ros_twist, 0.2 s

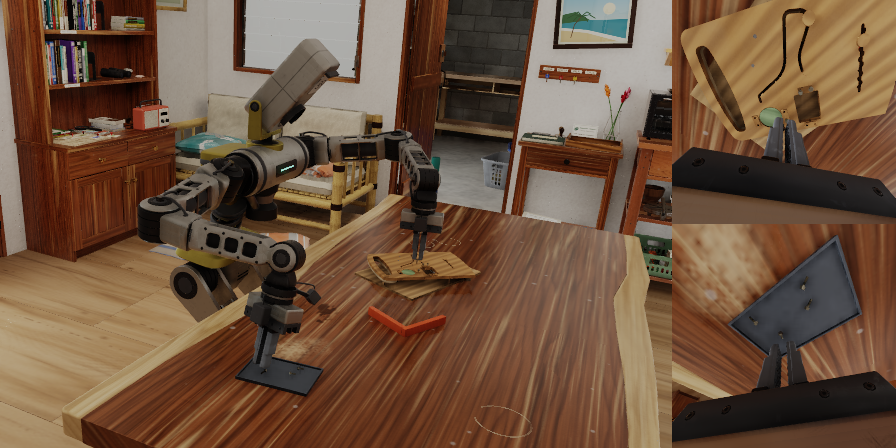R 366 -553 36, -8 -25 -96, 95 -31 0, 10. L 492 63 79, 1 -7 -100, 98 18 0, 5. Base. Camera 888 -1469 669, -37 88 -31, 91 41 6

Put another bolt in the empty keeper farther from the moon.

right_twist: {linear: {x: -0.002, y: 0.001, z: -0.017}, angular: {x: 0.00, y: 0.00, z: 0.00}}
right_gripper: {position: 0.010}
left_twist: {linear: {x: 0.000, y: 0.000, z: 0.000}, angular: {x: 0.00, y: 0.00, z: 0.00}}
left_gripper: {position: 0.000}
cmd_vel: {linear: {x: 0.000, y: 0.000}, angular: {z: 0.00}}
